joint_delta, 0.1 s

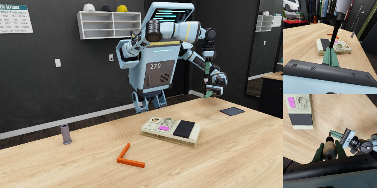R joints 135 -3 -110 69 -58 81 17, 497 64 1095, 0 0 -100, -74 67 0, 34. L joints 55 45 -57 99 -50 32 -80, 495 74 934, 25 -95 -17, -97 -26 0, 2. Torso joints 462. Base. Camera 1203 -731 1294, -85 42 -31, 46 89 -5

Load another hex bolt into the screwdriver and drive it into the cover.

R500499500498500504498466 L501500499500499499501515 B500500500
